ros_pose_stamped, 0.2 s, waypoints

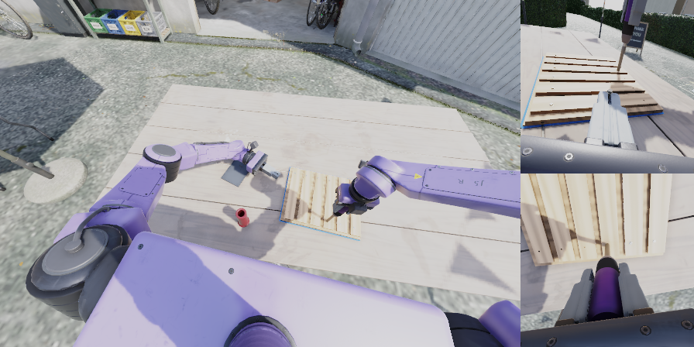R 357 -201 925, 0 0 -100, 7 -100 0, 30. L 484 31 835, -34 -93 -12, -94 35 0, 2. Base. Camera 114 15 1467, 49 11 -86, 22 -97 0
right_pose: {position: {x: 0.3565, y: -0.2008, z: 0.9253}, orientation: {x: 0.999, y: 0.036, z: -0.001, w: 0.002}}
right_gripper: {position: 0.0302}
left_pose: {position: {x: 0.4837, y: 0.0306, z: 0.8352}, orientation: {x: 0.427, y: -0.614, z: 0.380, w: 0.545}}
left_gripper: {position: 0.0018}
base: {forward: 0.0000, left: 0.0000, turn_left: 0.000}

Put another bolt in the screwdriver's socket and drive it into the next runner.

right_pose: {position: {x: 0.3562, y: -0.2009, z: 0.9268}, orientation: {x: 0.999, y: 0.035, z: -0.001, w: 0.001}}
right_gripper: {position: 0.0208}
left_pose: {position: {x: 0.4842, y: 0.0304, z: 0.8348}, orientation: {x: 0.427, y: -0.614, z: 0.380, w: 0.545}}
left_gripper: {position: 0.0003}
base: {forward: 0.0000, left: 0.0001, turn_left: 0.000}
